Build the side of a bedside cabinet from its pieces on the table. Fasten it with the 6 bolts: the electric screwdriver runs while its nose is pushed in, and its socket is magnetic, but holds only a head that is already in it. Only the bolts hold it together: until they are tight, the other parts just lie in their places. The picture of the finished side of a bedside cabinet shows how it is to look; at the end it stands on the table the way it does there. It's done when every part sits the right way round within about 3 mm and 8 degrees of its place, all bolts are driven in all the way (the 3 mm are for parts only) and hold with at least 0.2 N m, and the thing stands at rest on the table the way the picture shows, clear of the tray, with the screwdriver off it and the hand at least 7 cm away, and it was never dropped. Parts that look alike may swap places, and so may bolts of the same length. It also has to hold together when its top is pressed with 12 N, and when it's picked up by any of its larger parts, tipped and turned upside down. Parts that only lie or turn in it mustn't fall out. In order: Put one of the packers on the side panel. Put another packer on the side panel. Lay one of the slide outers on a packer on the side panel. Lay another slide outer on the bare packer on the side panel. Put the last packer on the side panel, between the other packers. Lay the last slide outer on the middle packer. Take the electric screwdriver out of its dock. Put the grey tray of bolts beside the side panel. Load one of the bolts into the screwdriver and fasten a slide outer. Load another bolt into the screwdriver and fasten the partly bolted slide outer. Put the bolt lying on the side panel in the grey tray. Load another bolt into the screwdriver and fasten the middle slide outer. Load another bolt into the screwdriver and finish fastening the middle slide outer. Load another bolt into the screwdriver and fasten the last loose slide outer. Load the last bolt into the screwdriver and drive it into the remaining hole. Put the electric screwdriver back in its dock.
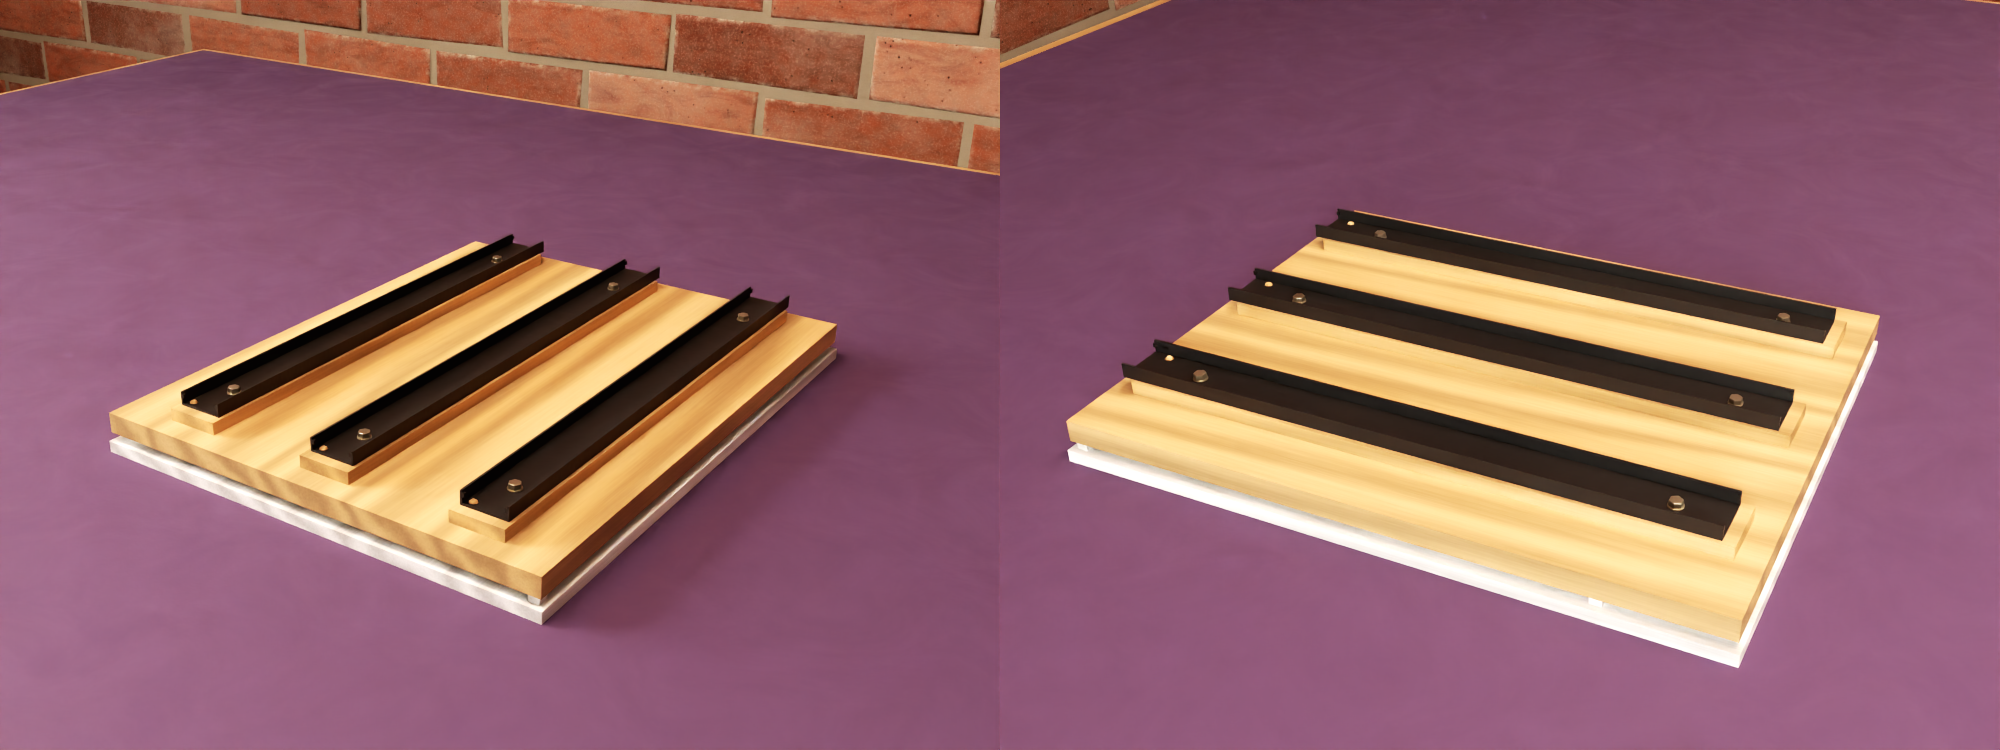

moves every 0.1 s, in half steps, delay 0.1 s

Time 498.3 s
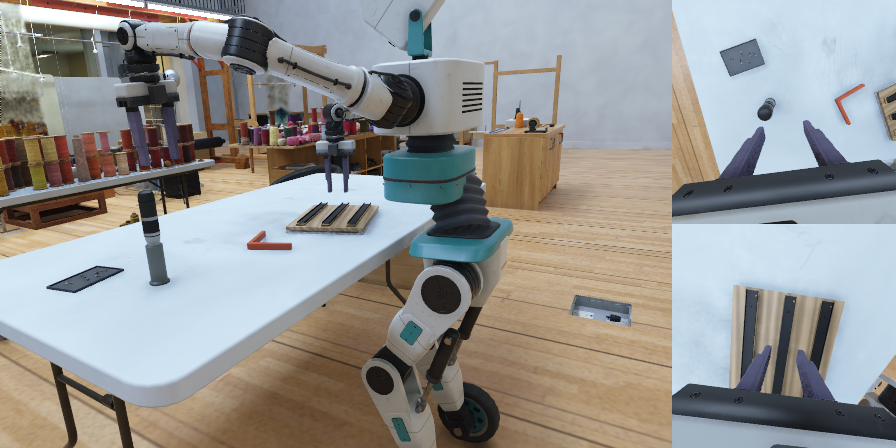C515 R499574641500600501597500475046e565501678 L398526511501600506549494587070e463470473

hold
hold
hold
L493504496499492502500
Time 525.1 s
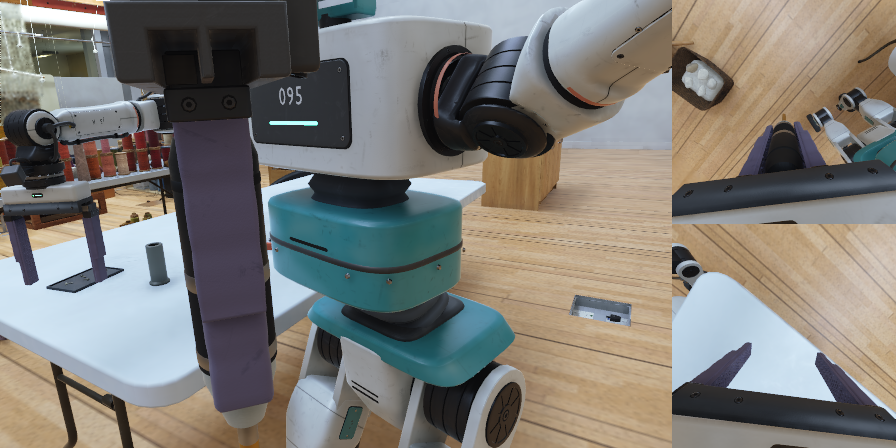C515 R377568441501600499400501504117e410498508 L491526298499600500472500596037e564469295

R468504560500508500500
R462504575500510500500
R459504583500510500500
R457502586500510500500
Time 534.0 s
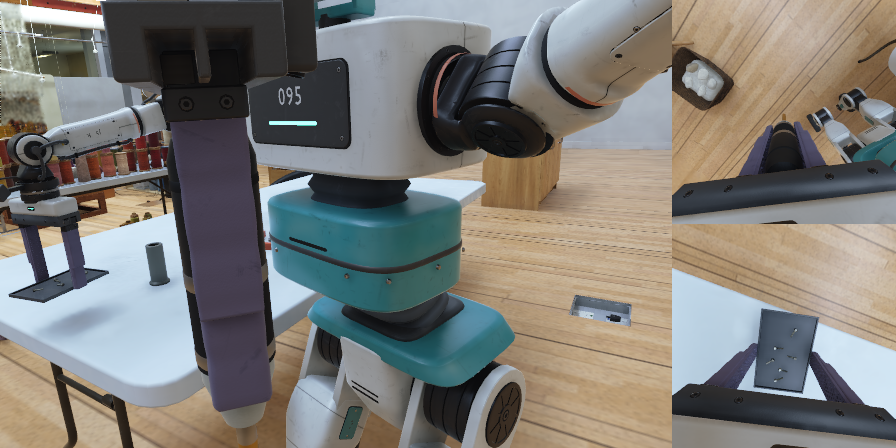C515 R361578460501600500407500536096e413497512 L491526298500600500472500596037e564469295

R534486409
R533484410e467508459
R534484409
R535486411e464508450
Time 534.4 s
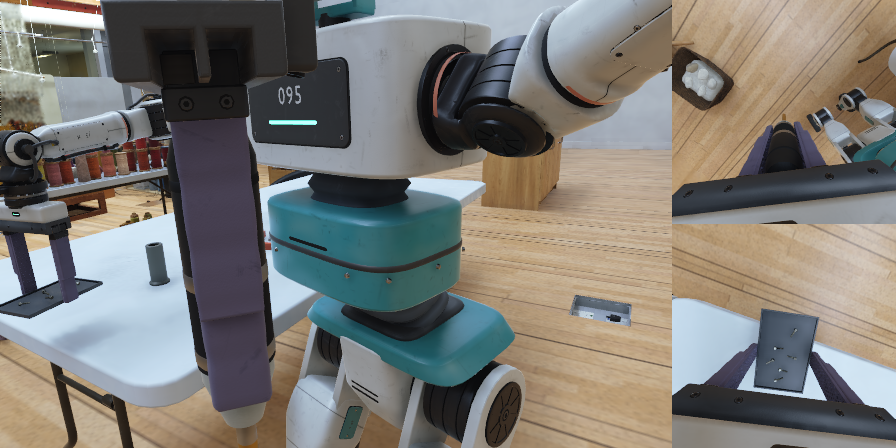C515 R368576439500600500407500536096e406501503 L491526298500600500472500596037e564468295

R535488411
R535484411
R537484412
R535484411e470504430
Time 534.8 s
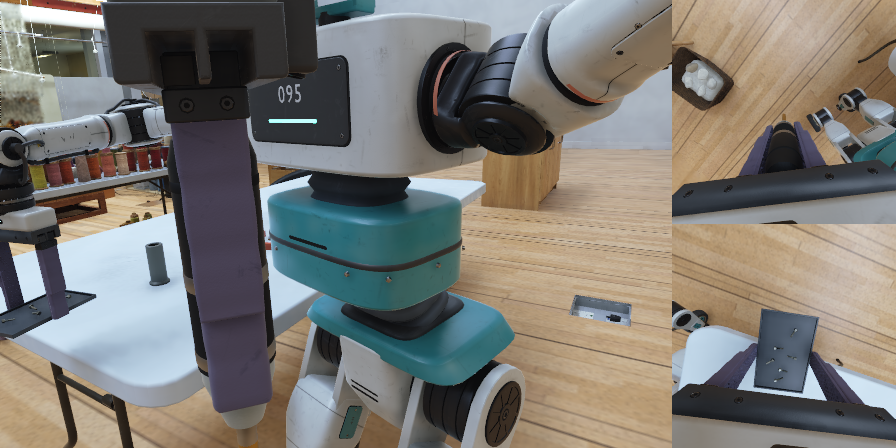C515 R377574417501600500407500536096e396504487 L491526298500600500472500596037e564468295

R532486409
R533486410
R535484411
R533482410
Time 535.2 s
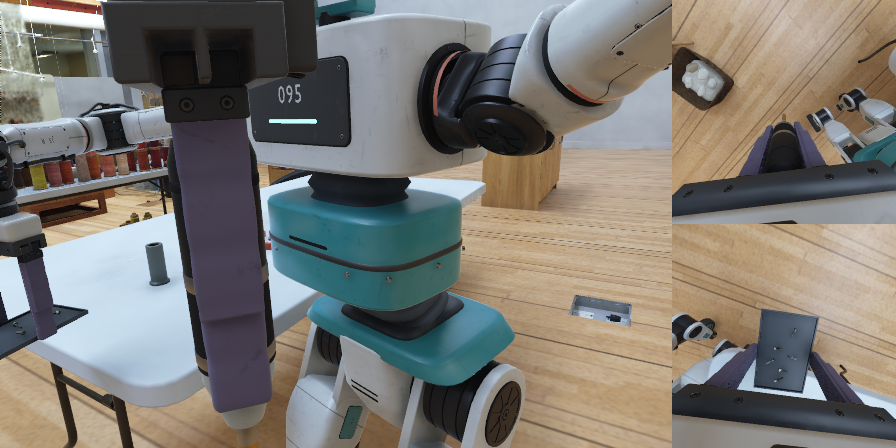C515 R384572397501600500407501536096e391505469 L491526298500600500472500596037e564468295

R532484409
R533486407e495496411
R532486412
R530486423
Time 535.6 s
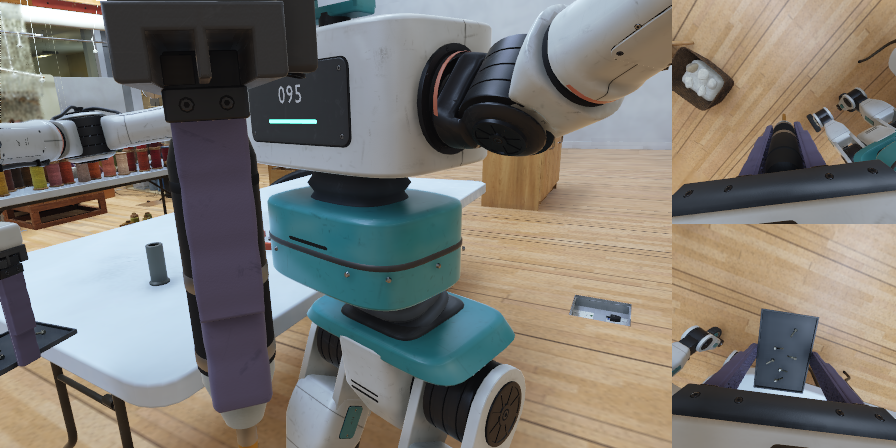C515 R390570379501600500407501536096e390506454 L491526298500600500472500596037e564469295

R529486433
R520488451
R511490470
R504492486
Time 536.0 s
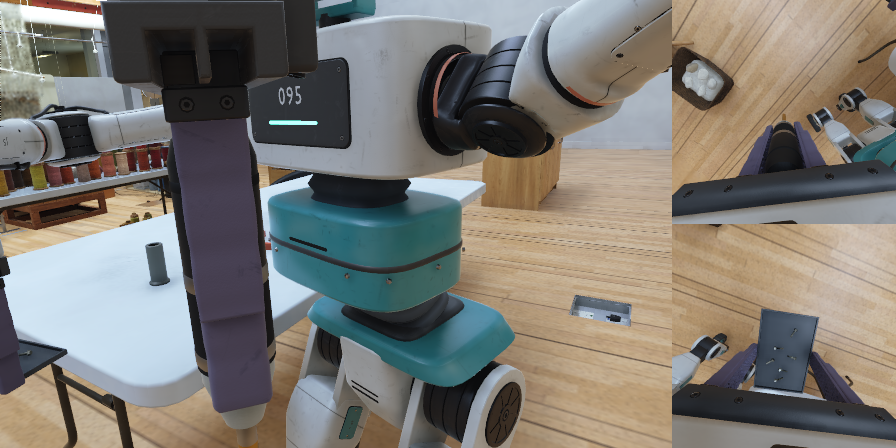C515 R396569364501600500407500536096e392505439 L491526298500600500472500596037e564469295

hold
hold
hold
R502494501
B498500500
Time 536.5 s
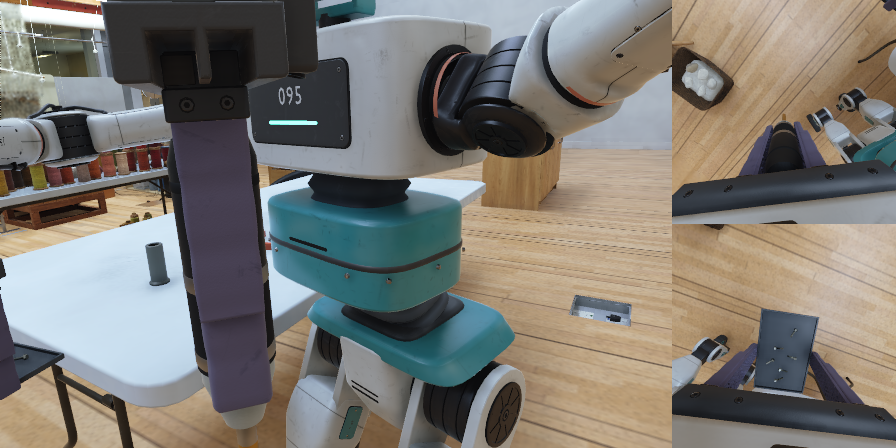C515 R396569362500600500407500536096e392505437 L491526298500600500472500596037e564469295

B492500500
B481500500
B469500500
B459500500
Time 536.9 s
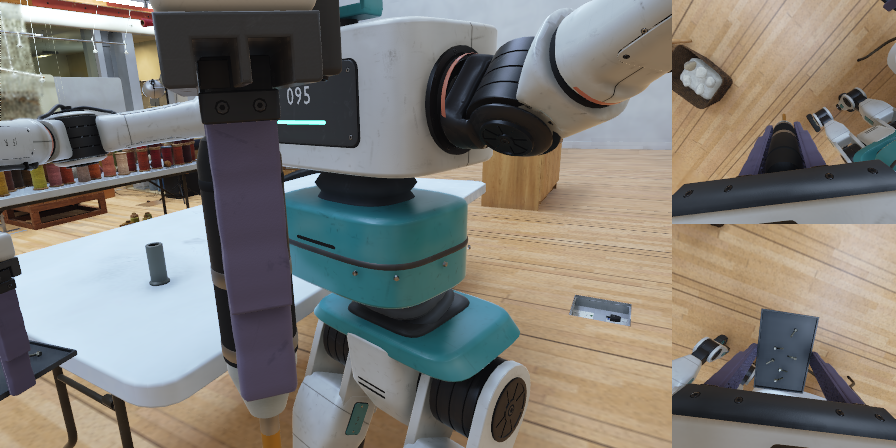C515 R400569366501600500407501536096e395505440 L494526302500600500472500596037e567469298

B451500500
B444500501
B439500501
B437500500
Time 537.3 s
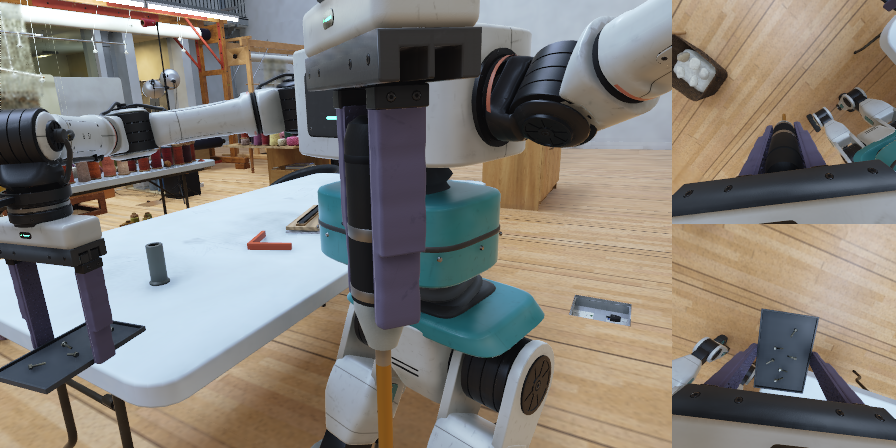C515 R418569381501600500407501536096e411505454 L512526317500600500472500596037e583469312

B436500500
B437500500
B440500500
B446500500
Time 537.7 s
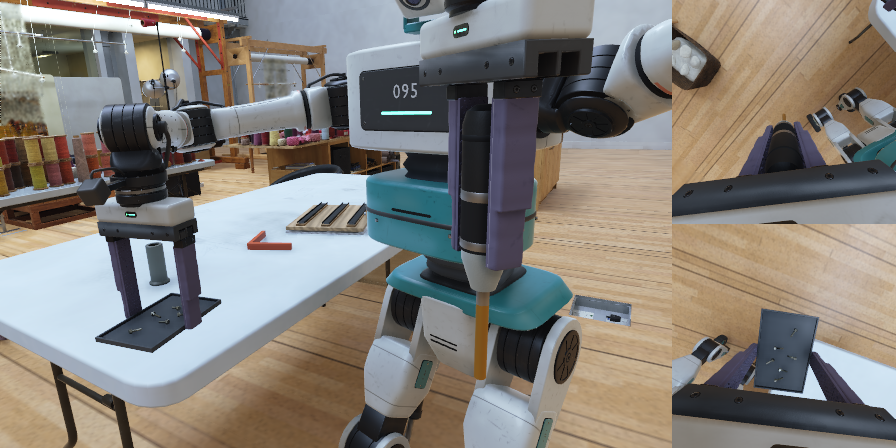C515 R439569400500600500407500536096e432505472 L533526336499600500472500596037e604469331

B453500500
B461500500
B470500501
B481500501
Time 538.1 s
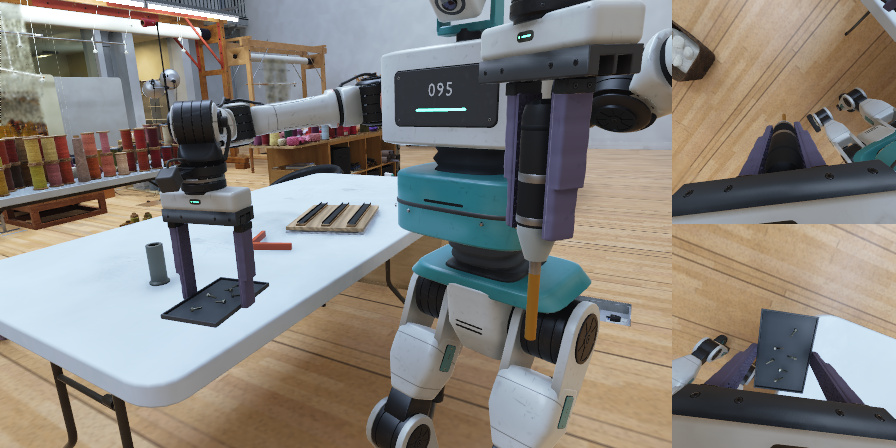C515 R454568413500600500407500536096e448505487 L549526349499600500472500596037e620469345

B492500500
hold
hold
hold
